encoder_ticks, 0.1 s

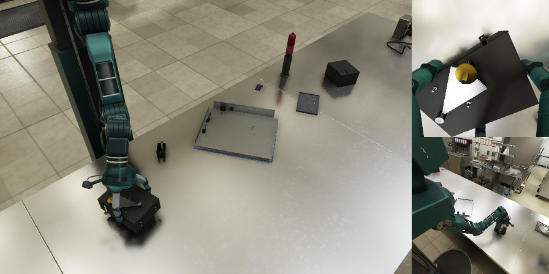R joints 22 34 93 -15 -88 -161, 548 -222 76, 1 -1 -100, -69 72 -1, 125, tips 0 -71 153, 61 35 153, -62 36 153. Torso joints 570. Base. Camera 1175 -422 932, -55 47 -69, 66 75 0
2299,2430,3102,1872,1045,220,125,0,-71,153,61,35,153,-62,36,153,570,0,0,2048

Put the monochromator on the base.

2300,2418,3093,1872,1068,226,110,-1,-40,152,23,16,151,-20,6,148,583,0,0,2048
